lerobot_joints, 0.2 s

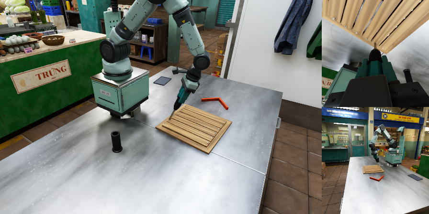R joints -1 37 14 115 -10 49 -19, 352 46 176, -33 -7 -94, 63 -76 -17, 32. Camera 711 -725 649, -45 72 -53, 84 54 2
{"j1.pos": -1.2, "j2.pos": 37.2, "j3.pos": 13.8, "j4.pos": 114.9, "j5.pos": -10.2, "j6.pos": 49.3, "j7.pos": -19.3, "grip.pos": 34}

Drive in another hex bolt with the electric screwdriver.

{"j1.pos": -1.0, "j2.pos": 36.2, "j3.pos": 14.0, "j4.pos": 114.5, "j5.pos": -9.8, "j6.pos": 50.3, "j7.pos": -19.5, "grip.pos": 23}
